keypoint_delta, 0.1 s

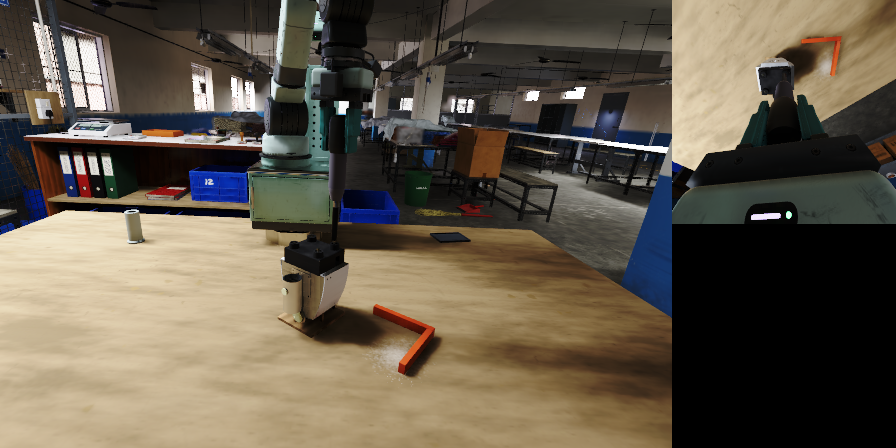R 8 60 618, 0 100 0, 87 0 -50, 37. Camera 413, 1 32 95, 100 -4 0

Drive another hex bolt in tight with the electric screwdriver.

R495494502531501481467500518
